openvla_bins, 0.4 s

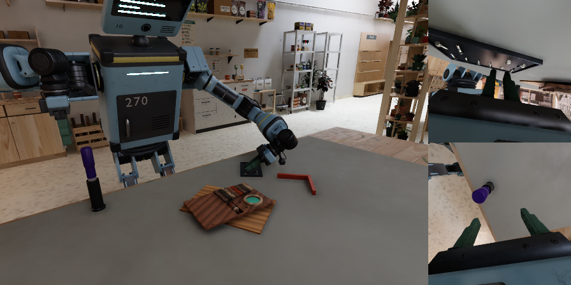R -433 -18 705, 3 95 32, 49 26 -83, 85. L 152 110 1070, -78 59 21, -2 32 -95, 16. Base. Camera 472, -3 -95 -31

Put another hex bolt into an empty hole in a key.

128 128 128 128 128 128 198 128 133 130 128 121 126 26 128 128 128
